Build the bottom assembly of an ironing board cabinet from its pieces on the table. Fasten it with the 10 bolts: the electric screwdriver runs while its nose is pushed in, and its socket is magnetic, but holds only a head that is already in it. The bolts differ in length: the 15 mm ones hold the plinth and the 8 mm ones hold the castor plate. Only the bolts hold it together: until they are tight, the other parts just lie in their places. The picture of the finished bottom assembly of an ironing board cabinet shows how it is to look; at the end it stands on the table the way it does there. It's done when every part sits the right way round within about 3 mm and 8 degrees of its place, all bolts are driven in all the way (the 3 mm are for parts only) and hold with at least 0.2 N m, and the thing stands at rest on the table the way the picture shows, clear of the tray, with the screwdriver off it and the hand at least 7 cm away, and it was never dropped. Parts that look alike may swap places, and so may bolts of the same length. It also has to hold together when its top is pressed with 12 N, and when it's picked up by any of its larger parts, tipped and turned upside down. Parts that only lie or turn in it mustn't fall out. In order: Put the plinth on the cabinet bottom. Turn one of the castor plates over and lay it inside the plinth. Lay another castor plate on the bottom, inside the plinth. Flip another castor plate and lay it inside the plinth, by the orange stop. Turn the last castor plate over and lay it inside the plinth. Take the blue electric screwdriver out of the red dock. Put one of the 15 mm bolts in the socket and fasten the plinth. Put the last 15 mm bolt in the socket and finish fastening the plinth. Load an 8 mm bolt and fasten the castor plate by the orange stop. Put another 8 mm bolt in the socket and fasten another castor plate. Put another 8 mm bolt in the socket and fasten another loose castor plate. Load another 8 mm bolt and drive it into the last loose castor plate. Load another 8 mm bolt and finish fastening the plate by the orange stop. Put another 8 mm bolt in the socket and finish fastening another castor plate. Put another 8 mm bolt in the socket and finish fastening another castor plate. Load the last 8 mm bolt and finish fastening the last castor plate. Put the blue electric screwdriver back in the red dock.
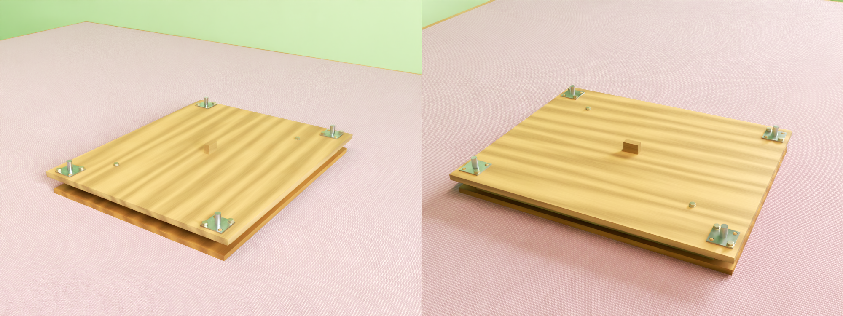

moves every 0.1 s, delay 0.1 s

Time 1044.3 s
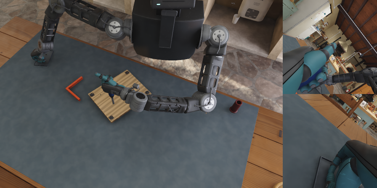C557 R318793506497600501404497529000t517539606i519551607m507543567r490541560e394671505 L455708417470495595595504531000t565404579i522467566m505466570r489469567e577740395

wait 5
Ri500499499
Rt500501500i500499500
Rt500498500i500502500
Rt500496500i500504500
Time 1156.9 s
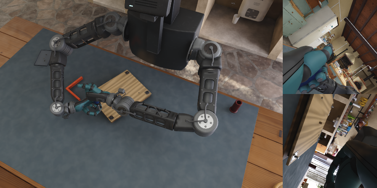C557 R442761391588521458543497590000t518539606i519551608m507544567r490542560e387716469 L434708405455494589589504546000t555400578i522467565m505467569r489470565e563707348

L500501500
hold
hold
hold
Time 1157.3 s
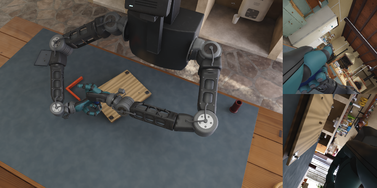C557 R442761391588521458543497590000t518539606i519551608m507544567r490542560e387716469 L434709405455494589589505546000t555400578i522467565m505467569r489470565e563707348

L501500500
hold
L500500500
L499500501
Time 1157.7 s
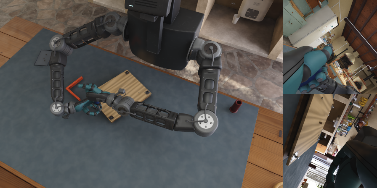C557 R442761391588521458543497590000t518539606i519551608m507544567r490542560e387716469 L435709405455494589589505546000t555400578i522467565m505467569r489470565e563707348

hold
L499499500
hold
L499500499
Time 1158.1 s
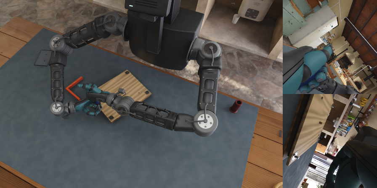C557 R442761391589520458543497590000t518539606i519551608m507544567r490542560e387716469 L434709405455494589589504546000t555400578i522467565m505467569r489470565e563707348

hold
hold
L500500499
hold
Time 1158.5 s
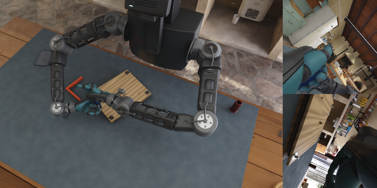C557 R442761391588521458543497590000t519539606i519551608m507544567r490542560e387716469 L434709405455494589589504546000t555400578i522467565m505467569r489470565e563707348

L501500499
L501499500
hold
L500499501
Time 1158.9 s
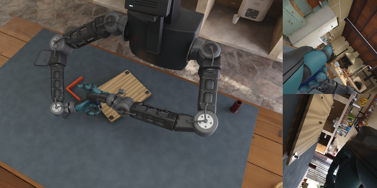C557 R443761391589520458543497590000t518539606i519551608m507544567r490542560e387716469 L434709405455494589589504546000t555400578i522467565m505467569r489470565e563707348

hold
L499500501
L499501500
hold
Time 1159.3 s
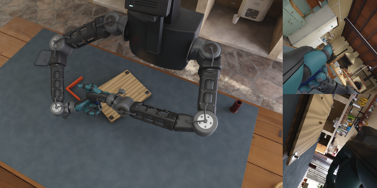C557 R442761391588521458543497590000t518539606i519551608m507544567r490542560e387716469 L434709405455494589589505546000t555400578i522467565m505467569r489470565e563707348

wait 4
Ri501496497
hold
hold
L500499500
L500498500
L501496500
L501495500
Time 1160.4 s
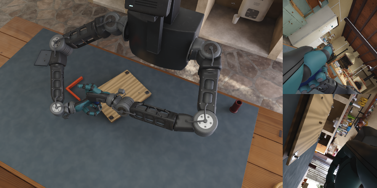C557 R442761391589520458543497590000t518539606i519551608m507544567r490542560e387716469 L434709405455494589589504546000t555400578i522467565m505467569r489470565e563707348

L500493500
L500493500
Rt500502499i500498499 L501494502
Rt500502499 L505497504r500498496
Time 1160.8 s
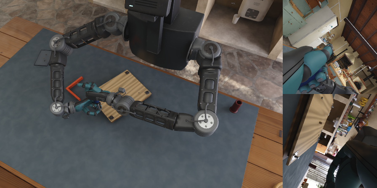C557 R442761391588521458543497590000t518539606i520550607m507544567r490542560e387716469 L435707405455494589589505546000t555400578i522467565m505467569r489470565e563706347

L509498507
L510499508
L508499507
L504499504
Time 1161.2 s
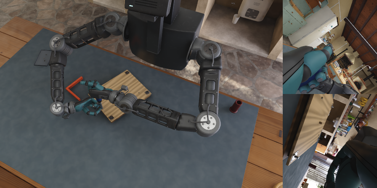C557 R442761391588521458543497590000t518540606i519550607m507544567r490542560e387716469 L438706408454494589589504546000t555400578i522467565m505467569r489470565e566709348

hold
hold
hold
hold
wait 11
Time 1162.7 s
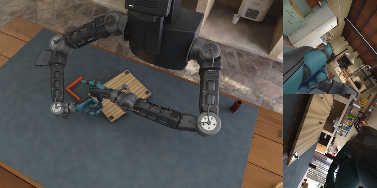C557 R442761391588521458543497590000t518540606i519550607m507544567r490542560e387716469 L439706408455494589589504546000t555400578i522467565m505467569r489470565e567711348

hold
hold
hold
hold
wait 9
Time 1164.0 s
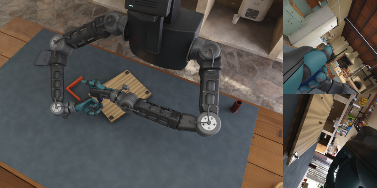C557 R442761391588521458543497590000t518540606i519550607m507544567r490542560e387716469 L439706408455494589589504546000t555400578i522467565m505467569r489470565e567711348

hold
hold
hold
hold
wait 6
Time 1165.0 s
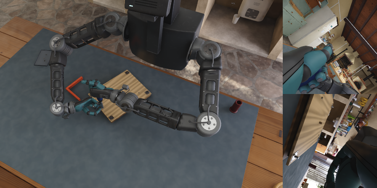C557 R442761391588521458543497590000t518540606i519550607m507544567r490542560e387716469 L439706408455494589589504546000t555400578i522467565m505467569r489470565e567711348

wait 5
B498500499
B489500490
B474500474
B459500460
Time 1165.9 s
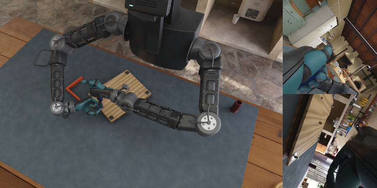C557 R442761392588520457544497590000t518540606i519550607m507544567r490542560e388716472 L438706409455494589589505545000t555400578i522467565m505467569r489470565e566711349

B451499452
R501501504500500500500 B452498453
L500499499499500500500 B461497462
B477497478
